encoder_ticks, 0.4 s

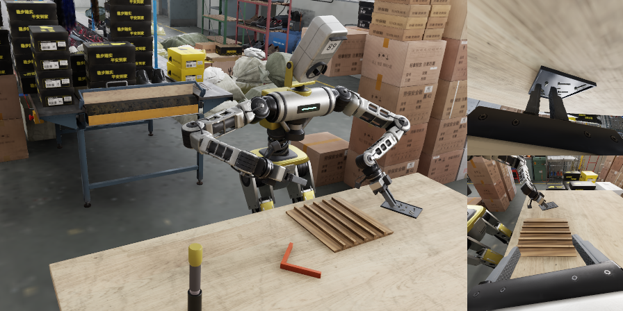R joints 36 80 -36 97 144 -78 84, 390 -282 242, 2 89 -46, 98 8 20, 100. L joints 56 53 -97 124 14 -90 -66, 407 256 26, 57 34 -75, -51 86 0, 16. Torso joints 386. Base. Camera 1439 -1162 897, -78 48 -39, 50 86 5
2452,2954,1635,3151,3682,1165,3009,100,2691,2653,944,3455,2204,1026,1292,16,386,0,0,2048

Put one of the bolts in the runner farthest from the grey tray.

2454,2952,1635,3150,3680,1164,3011,100,2679,2645,936,3437,2190,1033,1297,19,386,0,0,2048
